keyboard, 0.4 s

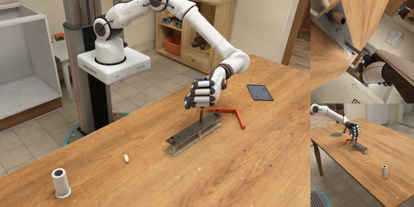R 101 551 884, -98 17 -8, 11 17 -98, 0, tips 49 92 145, 29 59 90, 8 55 92, -14 51 85, -31 49 81. Base. Camera 717, 1 55 84, 100 -1 0

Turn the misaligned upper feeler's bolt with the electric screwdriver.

> f2
